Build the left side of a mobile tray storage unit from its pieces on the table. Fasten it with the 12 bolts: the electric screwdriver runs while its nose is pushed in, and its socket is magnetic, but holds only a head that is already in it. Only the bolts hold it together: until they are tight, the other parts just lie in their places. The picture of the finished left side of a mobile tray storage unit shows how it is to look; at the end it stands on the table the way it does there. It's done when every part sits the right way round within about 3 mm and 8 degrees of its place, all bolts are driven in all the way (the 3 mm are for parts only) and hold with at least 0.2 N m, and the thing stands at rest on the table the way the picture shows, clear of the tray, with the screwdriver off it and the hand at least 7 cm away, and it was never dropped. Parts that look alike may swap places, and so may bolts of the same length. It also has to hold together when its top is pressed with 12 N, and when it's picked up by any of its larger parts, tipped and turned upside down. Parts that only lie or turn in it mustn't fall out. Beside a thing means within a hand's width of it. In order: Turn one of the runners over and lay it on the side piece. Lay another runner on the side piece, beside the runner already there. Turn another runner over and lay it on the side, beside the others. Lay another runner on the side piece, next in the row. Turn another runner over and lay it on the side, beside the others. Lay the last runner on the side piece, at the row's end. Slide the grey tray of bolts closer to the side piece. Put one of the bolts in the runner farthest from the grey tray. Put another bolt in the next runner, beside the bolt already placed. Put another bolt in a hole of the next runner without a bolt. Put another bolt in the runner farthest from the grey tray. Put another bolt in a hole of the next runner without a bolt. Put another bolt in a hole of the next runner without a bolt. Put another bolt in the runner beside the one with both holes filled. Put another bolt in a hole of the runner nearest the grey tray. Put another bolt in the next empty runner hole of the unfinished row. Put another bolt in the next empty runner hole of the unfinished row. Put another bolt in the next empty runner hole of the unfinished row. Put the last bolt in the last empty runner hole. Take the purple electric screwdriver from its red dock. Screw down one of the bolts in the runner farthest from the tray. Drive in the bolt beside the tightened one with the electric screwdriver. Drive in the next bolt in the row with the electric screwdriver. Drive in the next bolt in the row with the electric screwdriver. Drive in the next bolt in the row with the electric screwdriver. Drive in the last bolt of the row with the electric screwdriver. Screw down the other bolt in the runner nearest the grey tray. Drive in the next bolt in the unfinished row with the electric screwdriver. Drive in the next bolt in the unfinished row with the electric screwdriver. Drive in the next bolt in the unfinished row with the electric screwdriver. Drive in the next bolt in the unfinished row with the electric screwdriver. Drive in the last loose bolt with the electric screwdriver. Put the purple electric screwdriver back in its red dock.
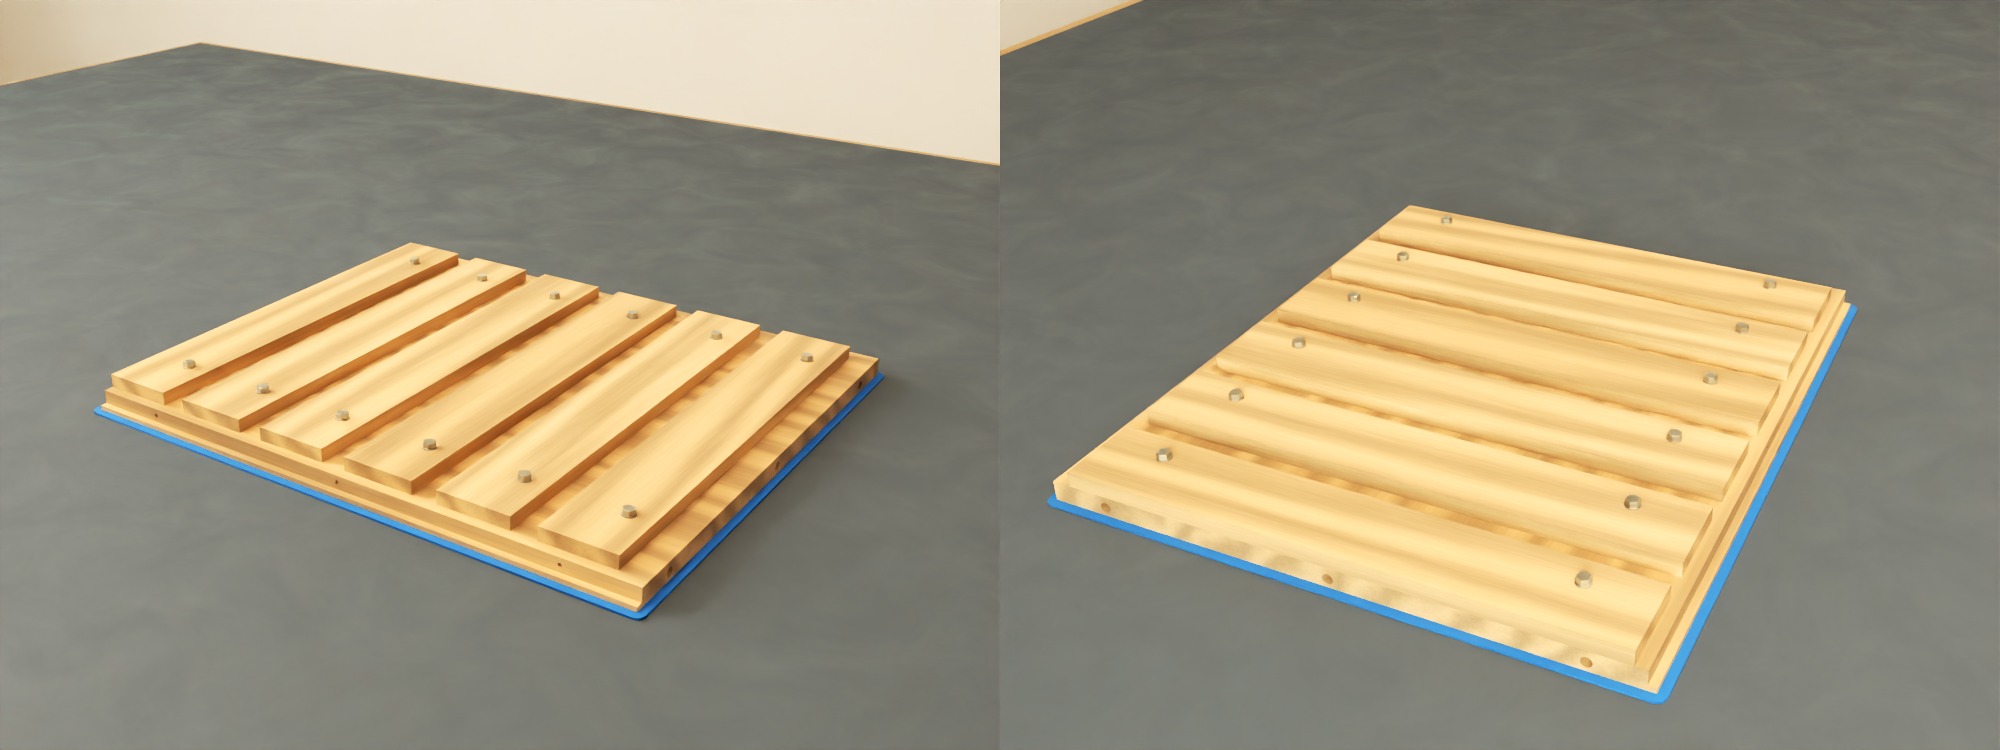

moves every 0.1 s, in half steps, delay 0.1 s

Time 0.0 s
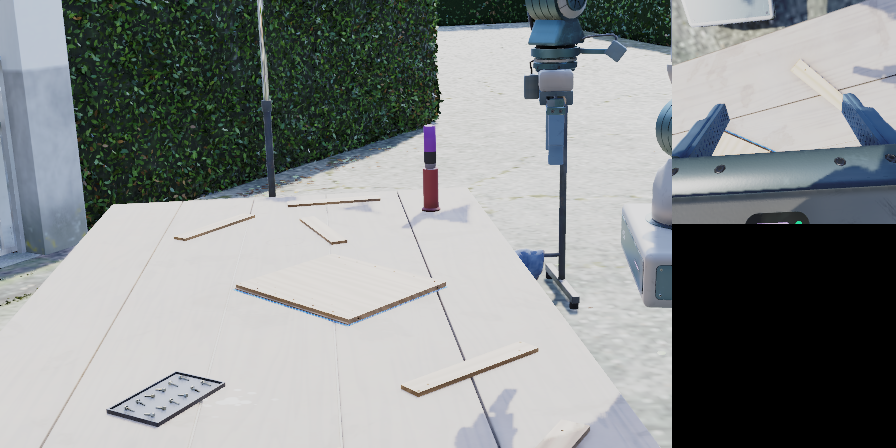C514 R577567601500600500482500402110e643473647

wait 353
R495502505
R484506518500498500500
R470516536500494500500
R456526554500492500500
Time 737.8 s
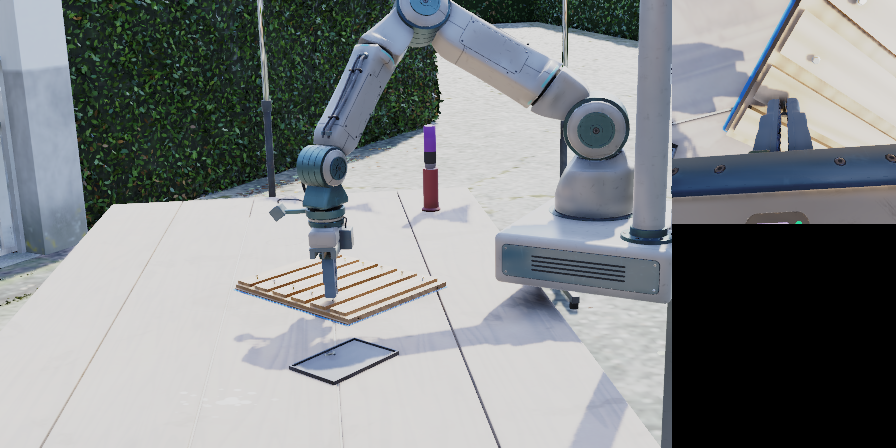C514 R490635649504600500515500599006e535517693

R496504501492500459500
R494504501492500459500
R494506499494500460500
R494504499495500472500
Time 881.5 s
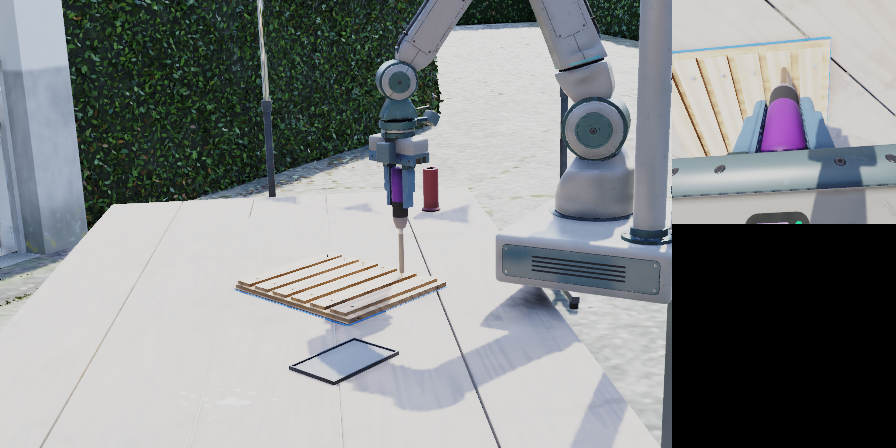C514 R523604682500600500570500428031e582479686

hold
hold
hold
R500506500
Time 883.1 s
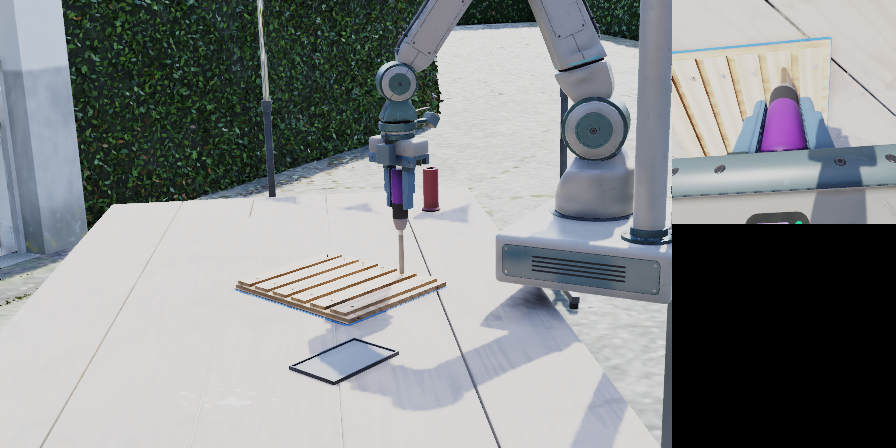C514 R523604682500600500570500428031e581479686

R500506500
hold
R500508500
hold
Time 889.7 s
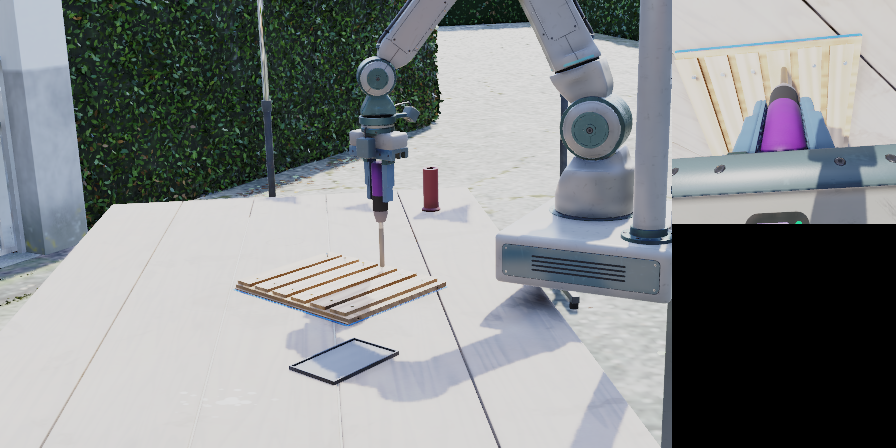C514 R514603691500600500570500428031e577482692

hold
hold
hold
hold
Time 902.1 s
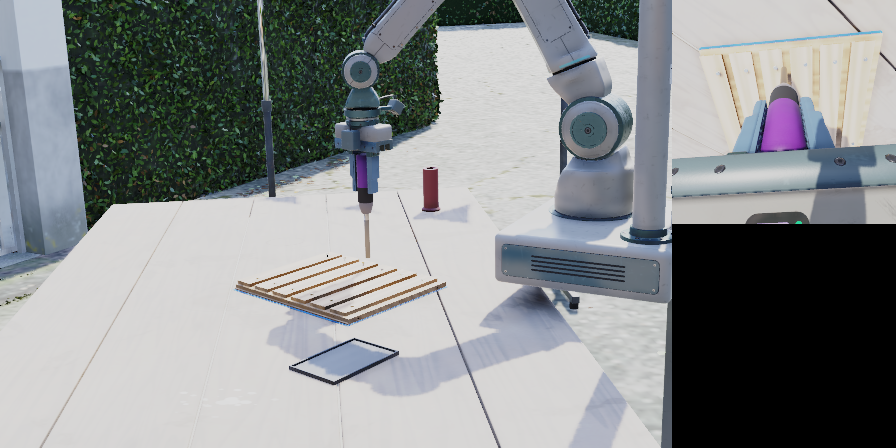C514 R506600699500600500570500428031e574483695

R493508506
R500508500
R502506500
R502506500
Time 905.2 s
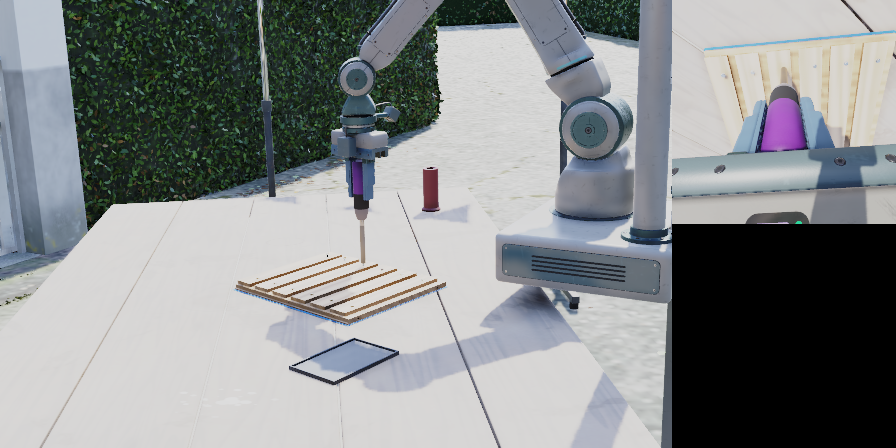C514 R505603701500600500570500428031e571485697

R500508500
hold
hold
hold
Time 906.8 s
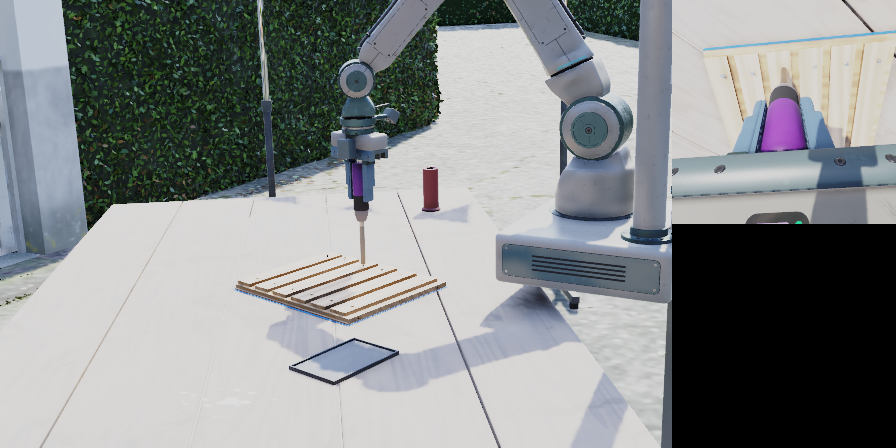C514 R505604701500600500570500429031e570486697

hold
hold
R500508500
hold
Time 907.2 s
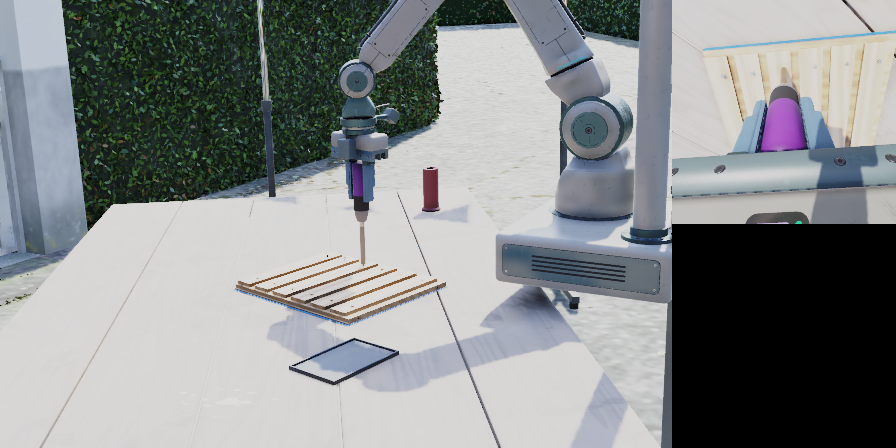C514 R505604701500600500570501429031e570486697

hold
hold
hold
R502508500
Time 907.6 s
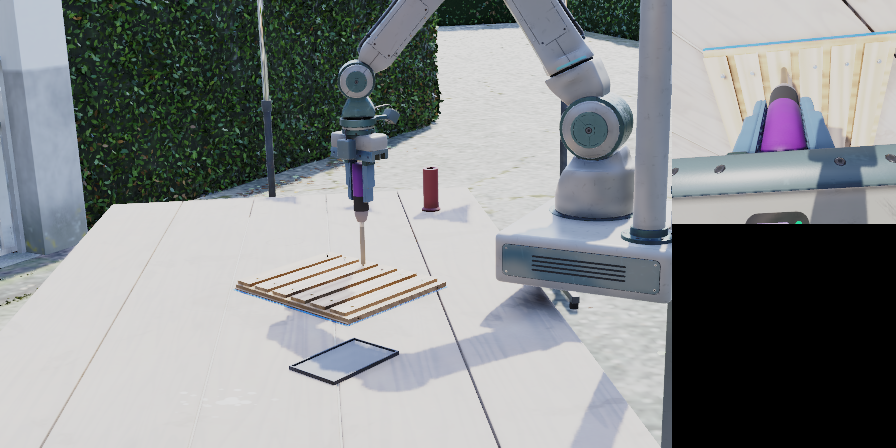C514 R505604701500600500570500429031e570486697

hold
hold
R500508500
hold
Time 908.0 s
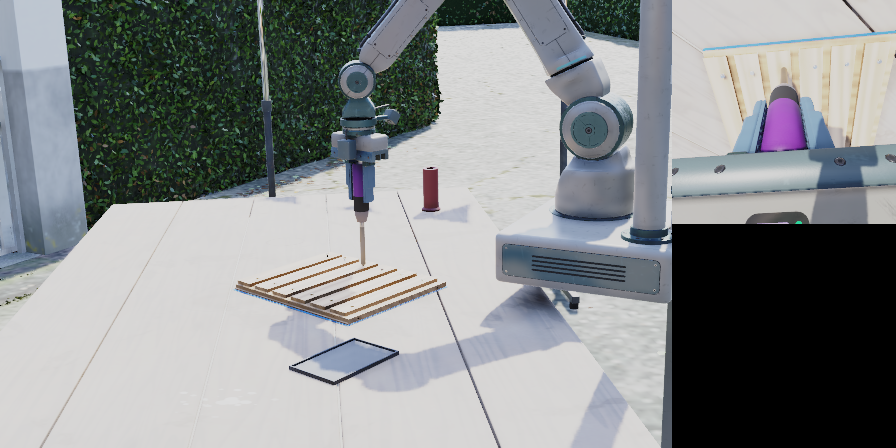C514 R505605701500600500570501429031e570486697

hold
hold
hold
hold
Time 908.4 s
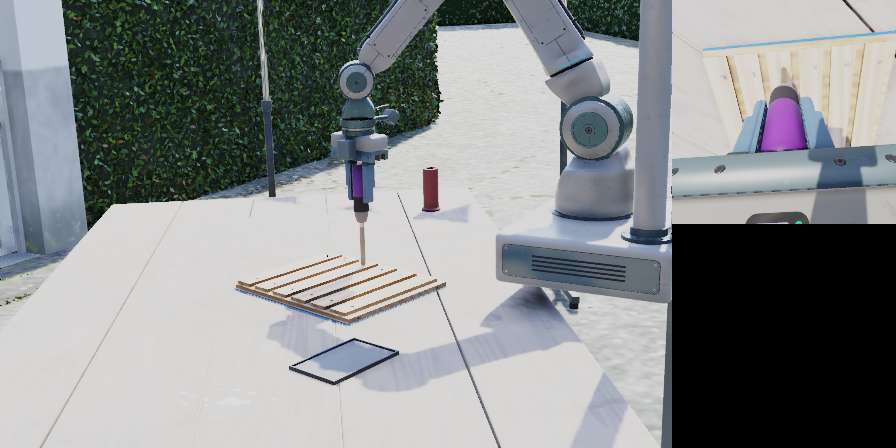C514 R505605701500600500570500429031e570486697

hold
R502508500
hold
hold
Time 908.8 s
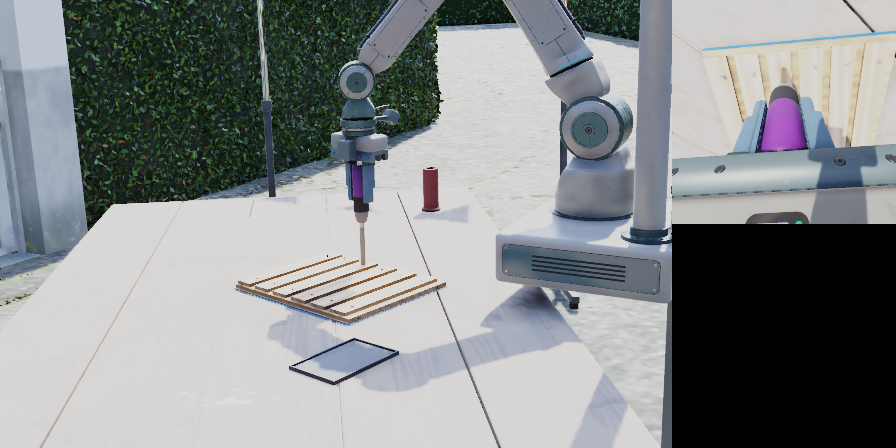C514 R505605701500600500570500429031e570486697

hold
R500508500
hold
hold
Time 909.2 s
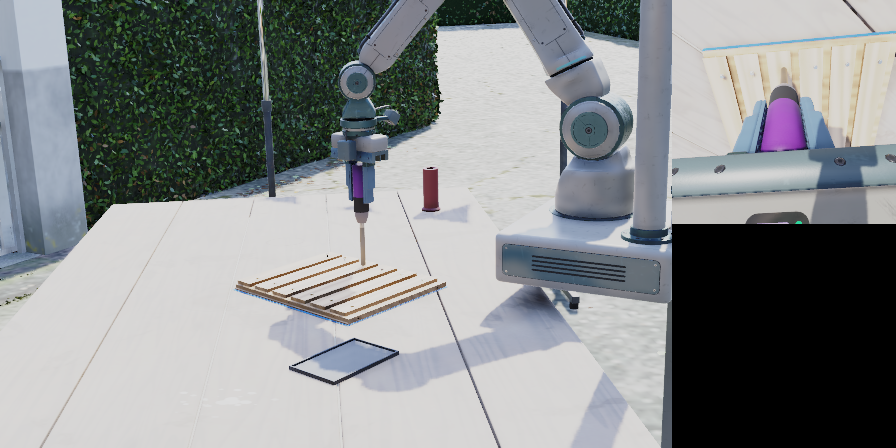C514 R505605701500600500570500429031e570486697

hold
hold
hold
hold
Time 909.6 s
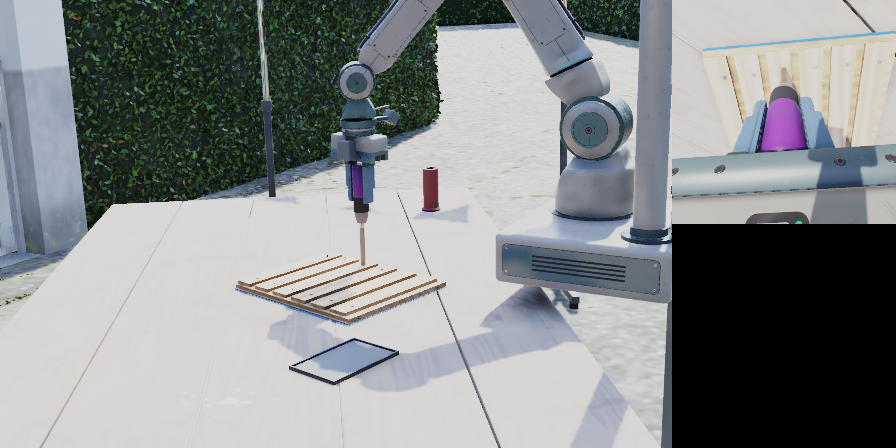C514 R505605701500600500570500429031e569486697

R500508500
hold
hold
hold
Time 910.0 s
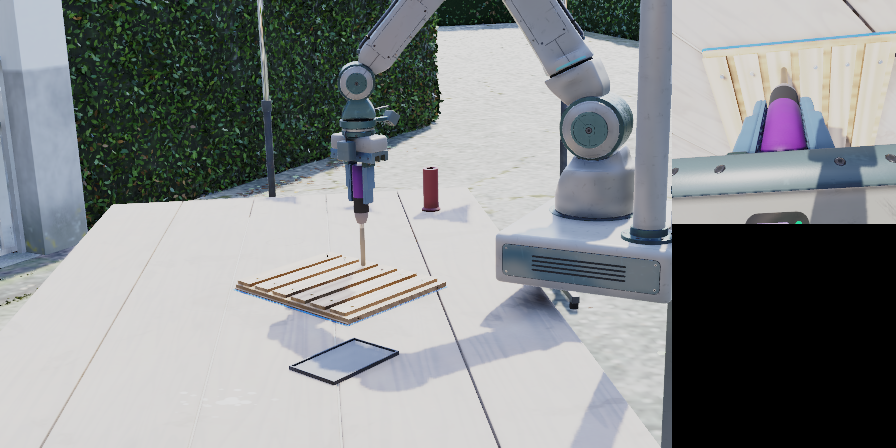C514 R504605701500600500570500429031e569486697

R502508500
hold
hold
hold
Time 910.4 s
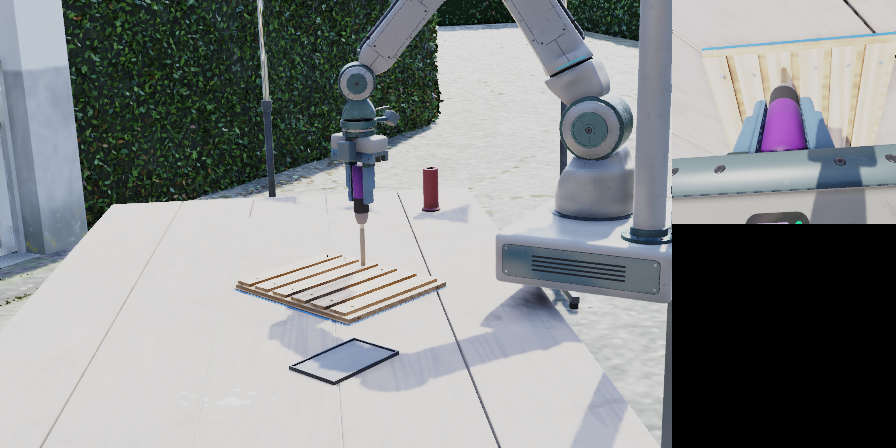C514 R505605701500600500570500429031e569486697

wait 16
R500504500
R500492498
R498478500
R493468506
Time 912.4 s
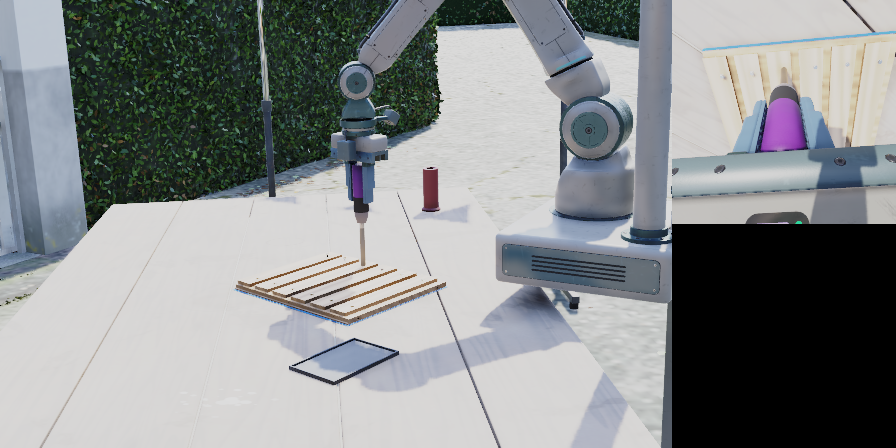C514 R504604701500600500570500429031e570486697

R484464518
R470478536
R460494545
R462506538
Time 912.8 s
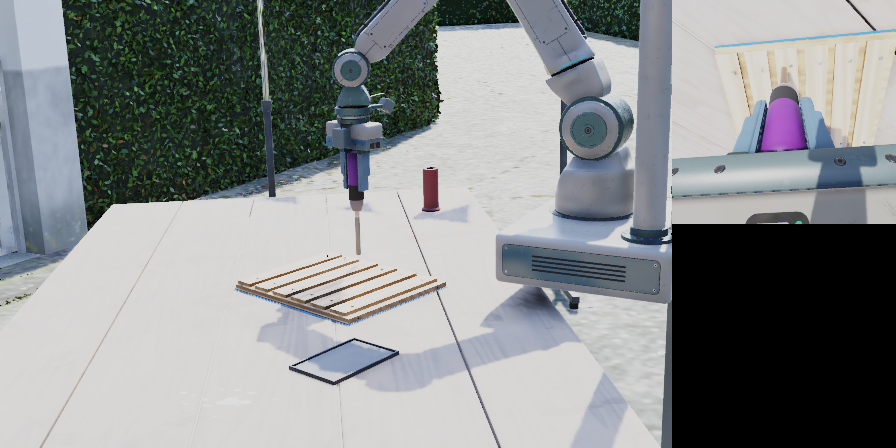C514 R500599705500600500570500429031e569487699

R475510525
R488510511
R497508503
R500506500
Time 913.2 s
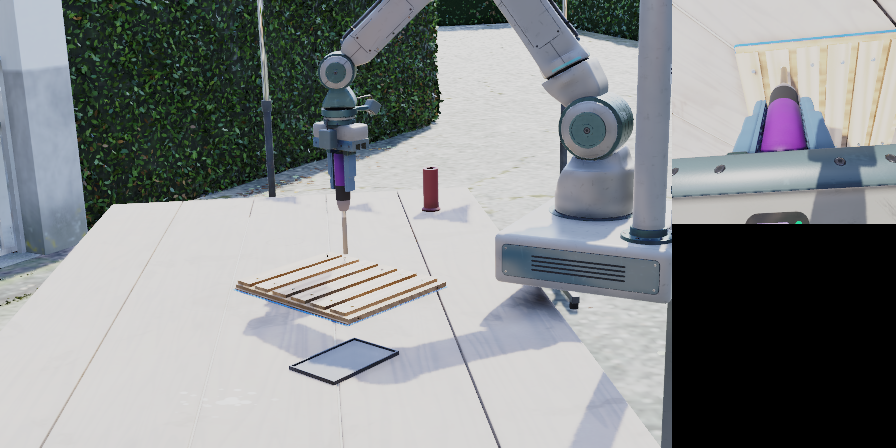C514 R496601710500600500570500428031e566489702

R500506500
R500506500
R500506500
R502506500
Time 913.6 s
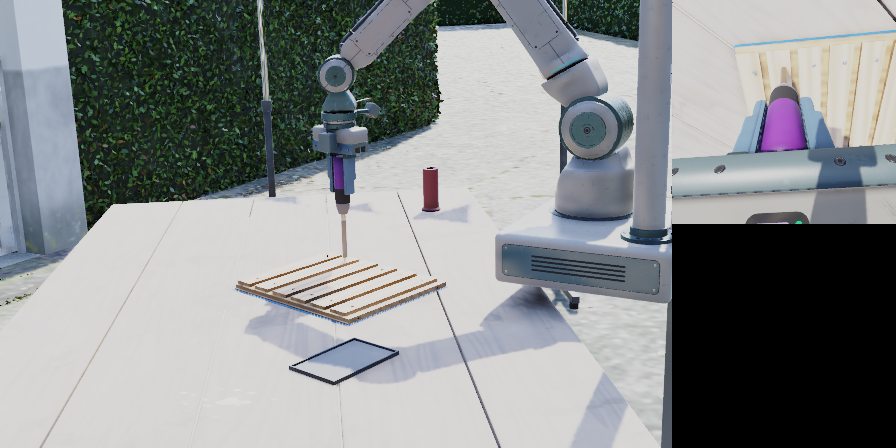C514 R496602710500600500570500428031e565490702

R500508500
hold
hold
hold
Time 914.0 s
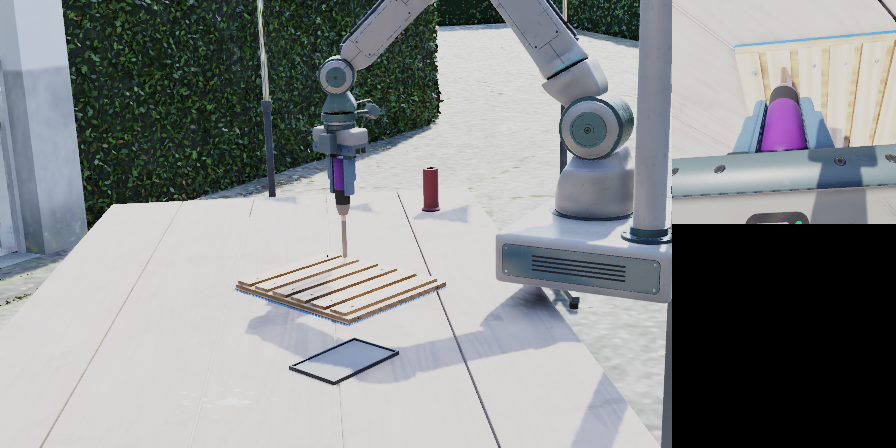C514 R495603710500600500570500429031e565490702

hold
R502502500
hold
hold
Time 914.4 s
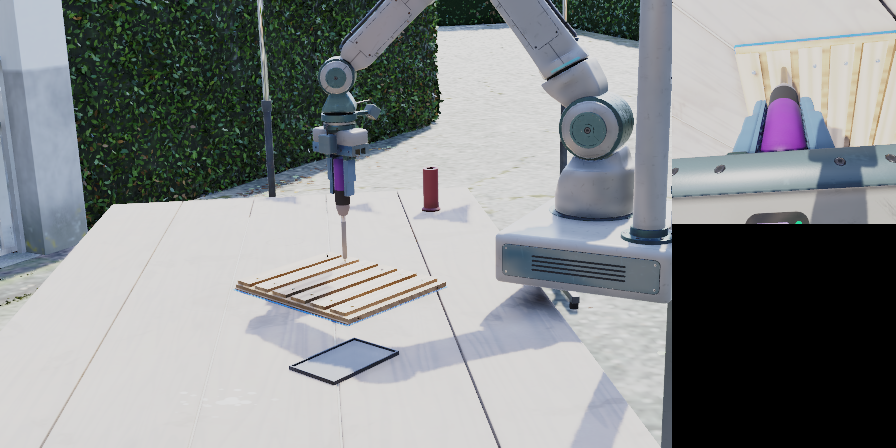C514 R495603710500600500570500429031e565490702

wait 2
R500506500
R502506501
R502506501
R502506501
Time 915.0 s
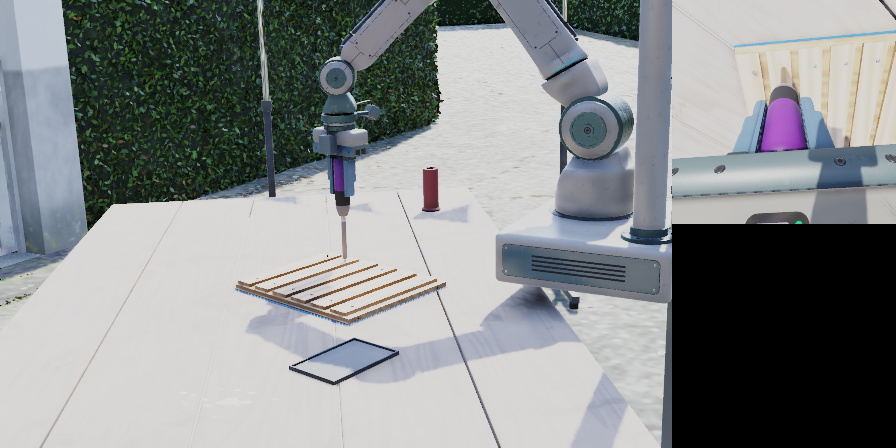C514 R496603710500600500570500429031e565490702

R500508500
hold
hold
hold
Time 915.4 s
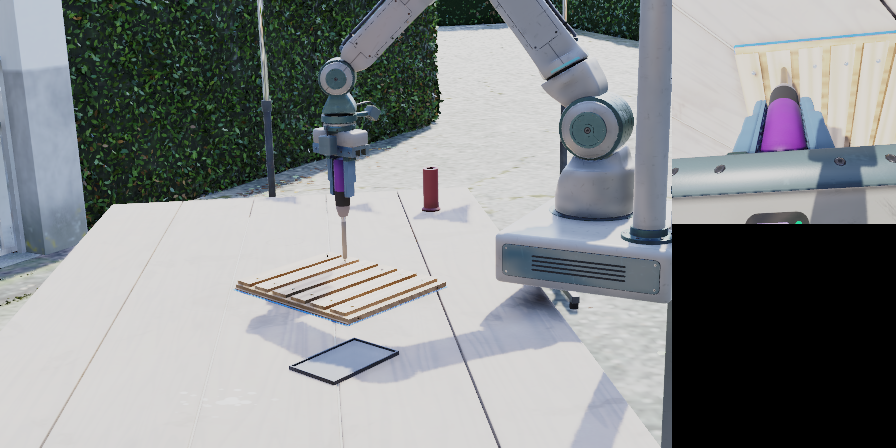C514 R495604710500600500570500429031e565490702

hold
R502508500
hold
hold
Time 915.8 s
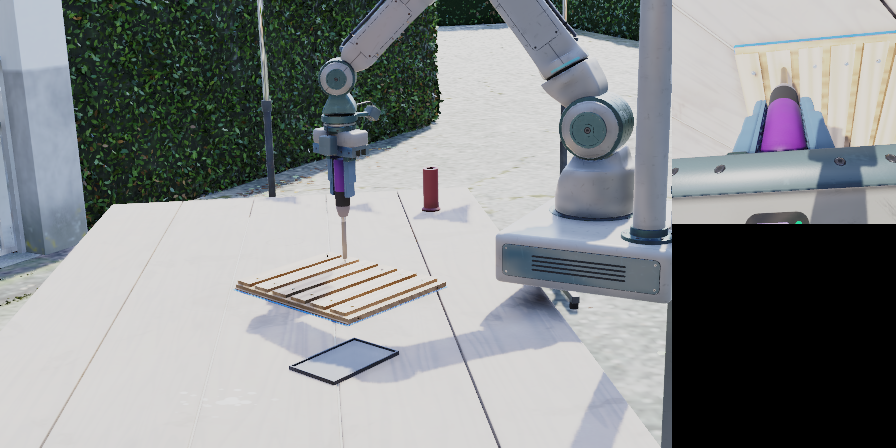C514 R496604710500600500570500429031e565490702

hold
R500508502
hold
hold
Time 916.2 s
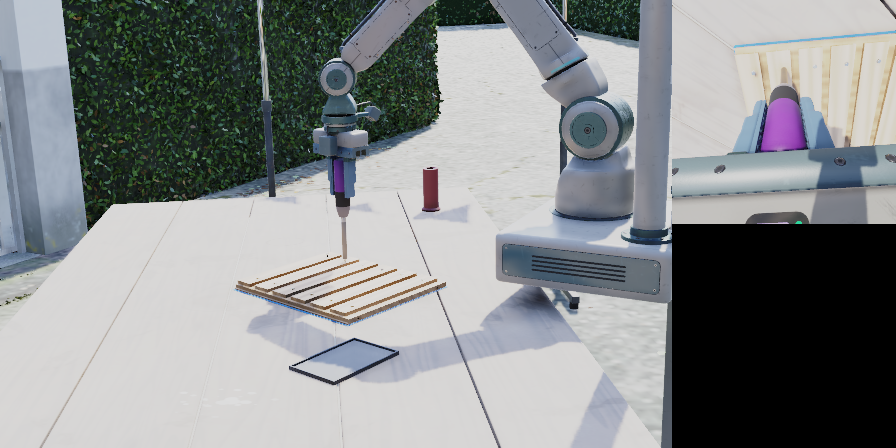C514 R496604710500600500570500429031e565490702

R502508500
hold
hold
hold
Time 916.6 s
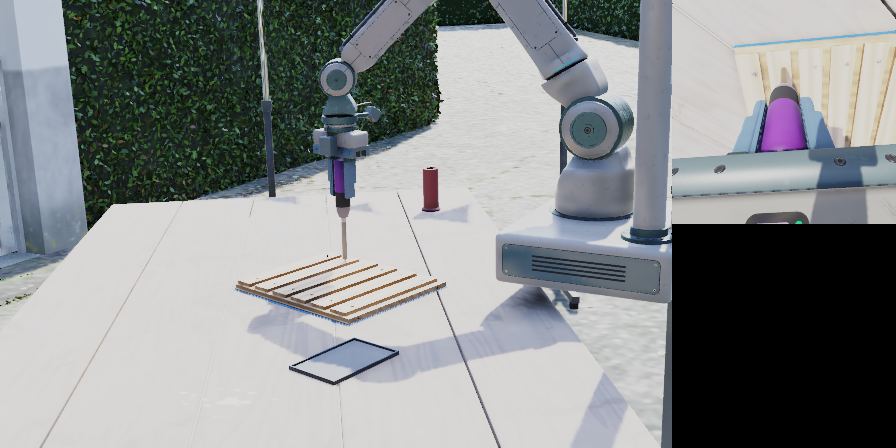C514 R496604710500600500570501429031e565490702

hold
hold
R500508500
hold
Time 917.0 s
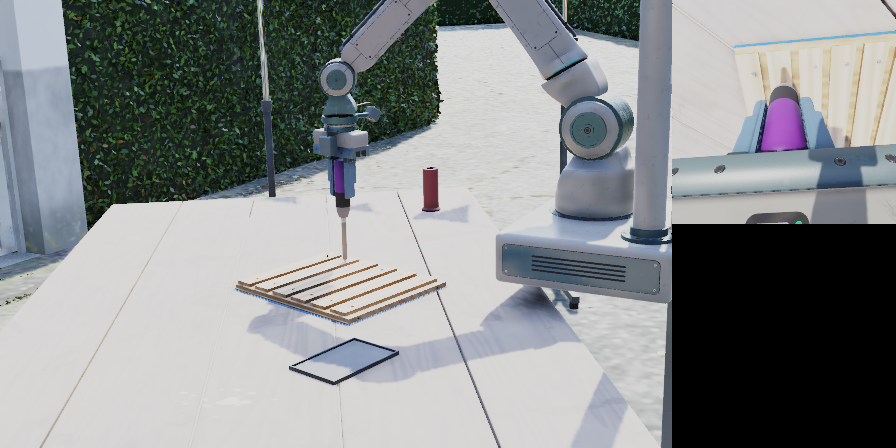C514 R496604710500600500570501429031e565490702

hold
R502508501
hold
hold
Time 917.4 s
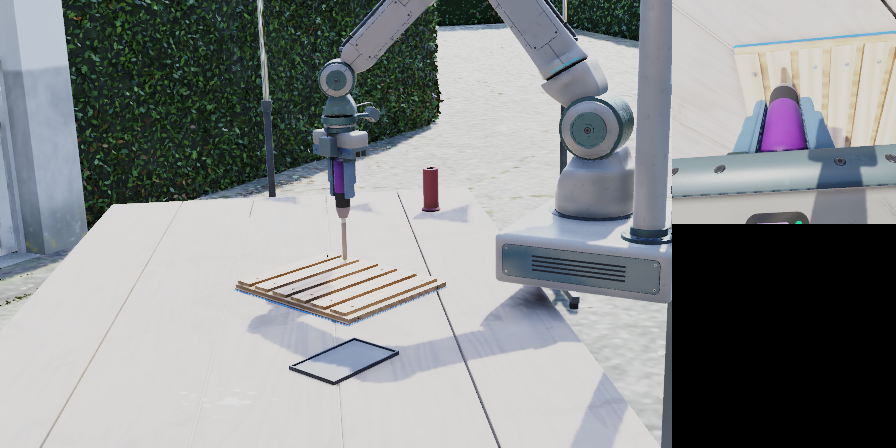C514 R496604710500600500570500429031e564490702

R500508500
hold
hold
hold
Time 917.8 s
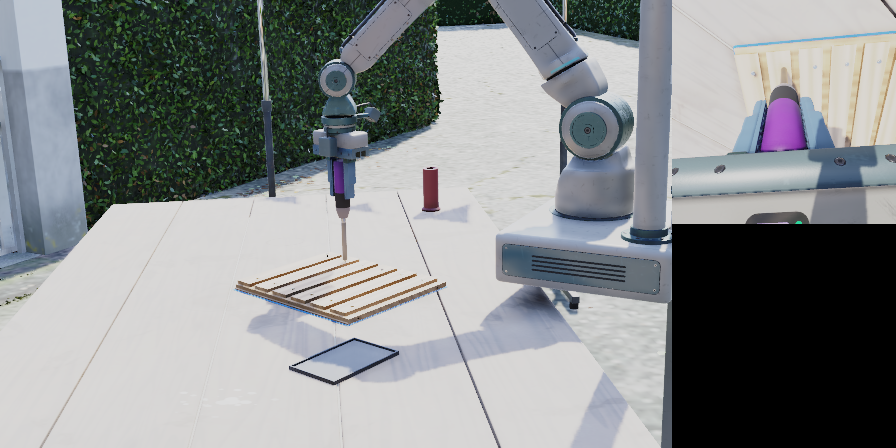C514 R495604710500600500570500429031e564490702

R502508500
hold
hold
R500508502
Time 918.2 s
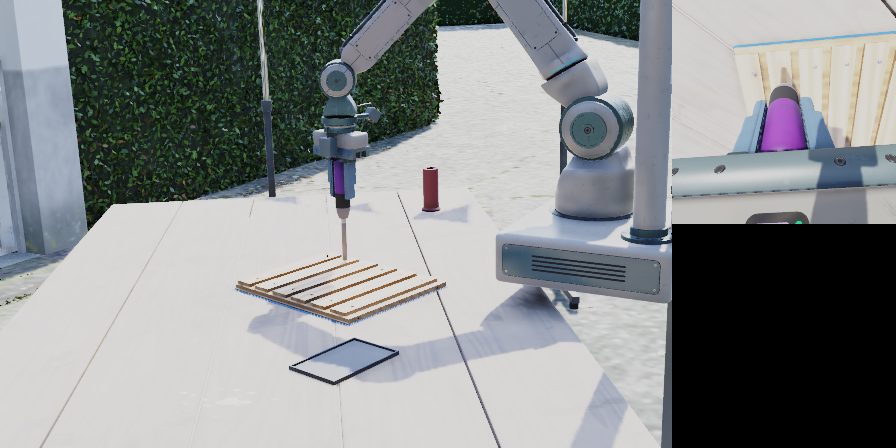C514 R496605710500600500570501429031e564490702

hold
hold
R502508500
hold
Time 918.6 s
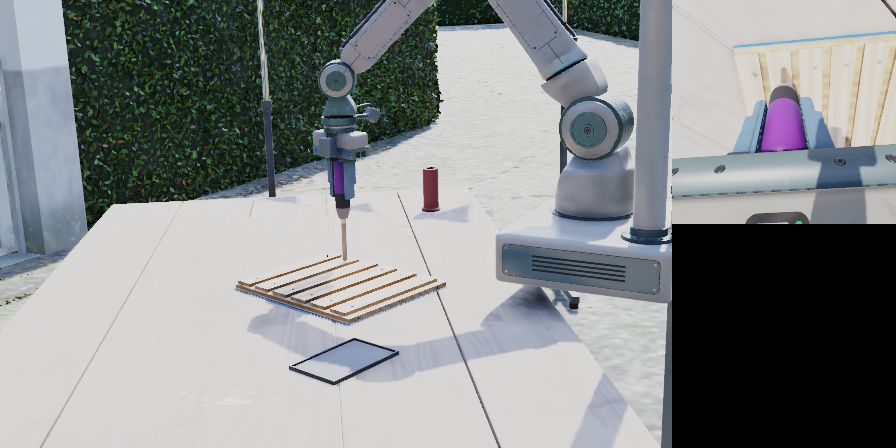C514 R495605710500600500570500429031e564490702

hold
hold
hold
R500510500
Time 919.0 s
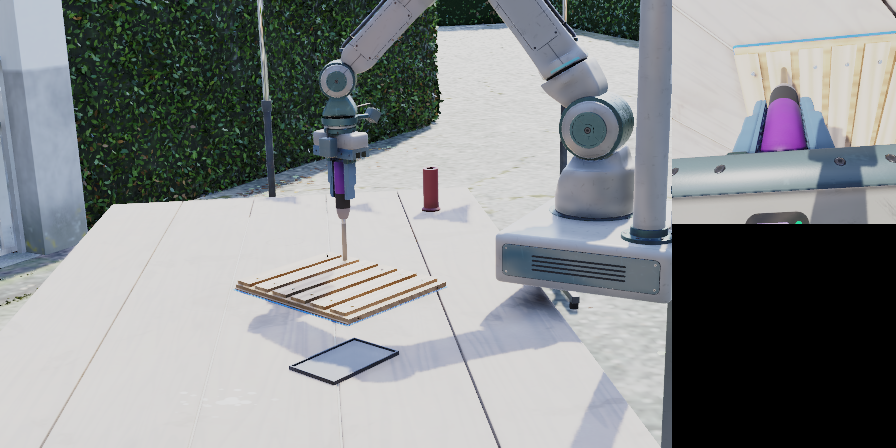C514 R496605710500600500570500429031e564490702

hold
R500508502
hold
hold
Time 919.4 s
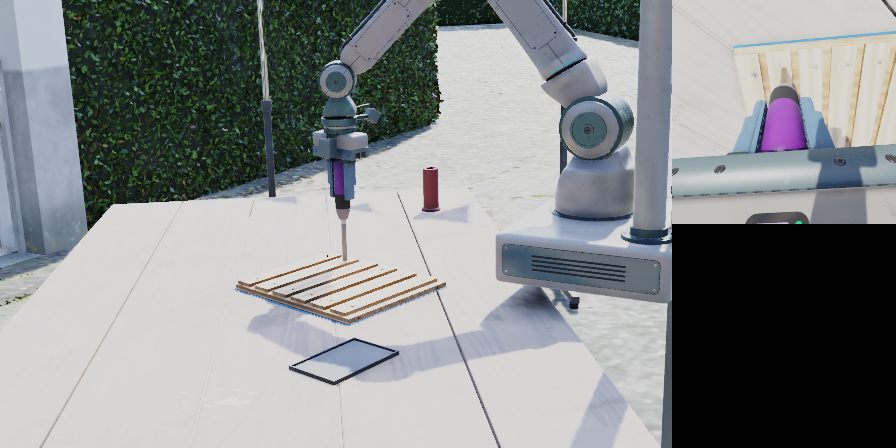C514 R495605710500600500570500429031e564491702

R502508500
hold
hold
hold
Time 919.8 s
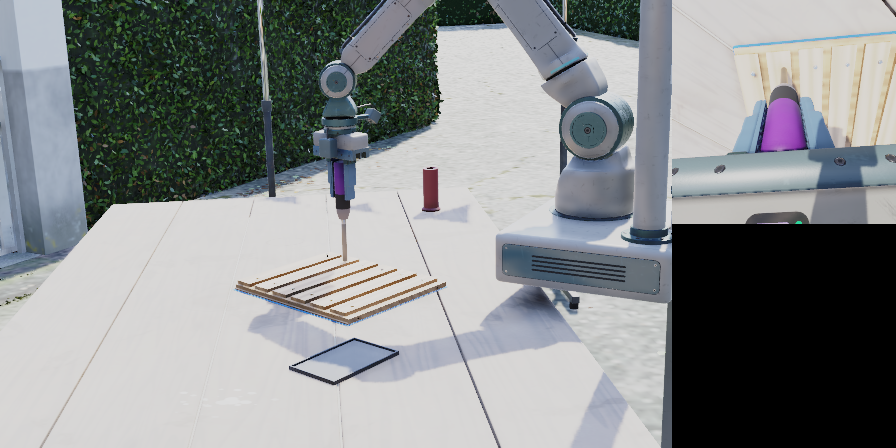C514 R496605710500600500570501429031e564491702

hold
hold
R500510500
hold
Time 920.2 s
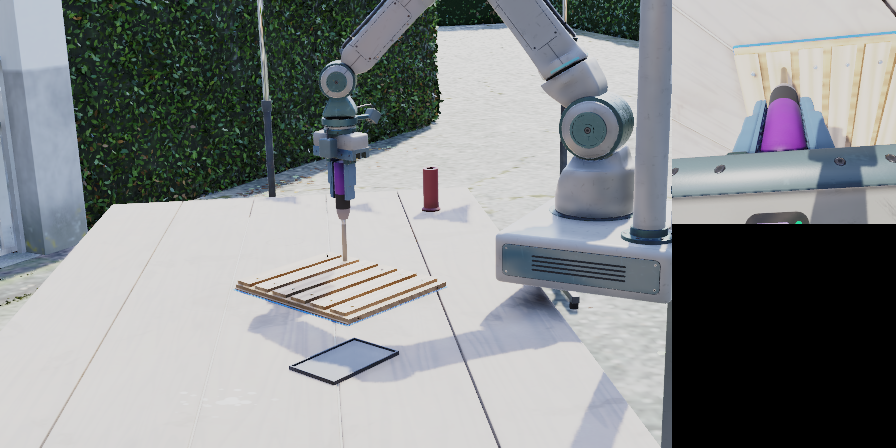C514 R496605710500600500570501429031e564491702

R502508501
hold
hold
R500508500
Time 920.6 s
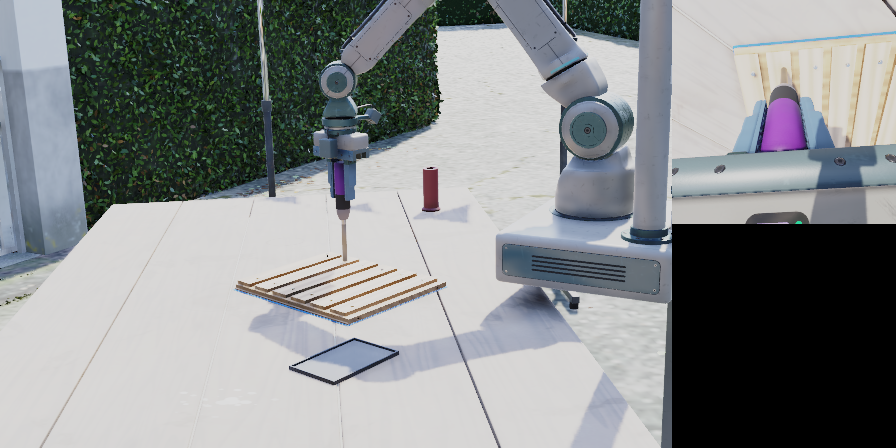C514 R496605710499600500570500429031e564491702

hold
hold
hold
hold
